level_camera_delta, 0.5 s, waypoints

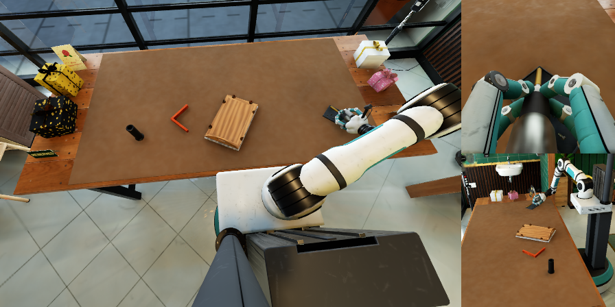R 615 779 551, -17 47 87, 59 76 -29, 20, tips 0 -22 143, 17 -6 141, 10 12 140, -11 13 141, -19 -7 143. Base. Camera 837, 0 92 38, 100 0 0

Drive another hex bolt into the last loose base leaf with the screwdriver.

R499502502493524541485t498519489i478505485m488483485r513481484l526505481 B500500500
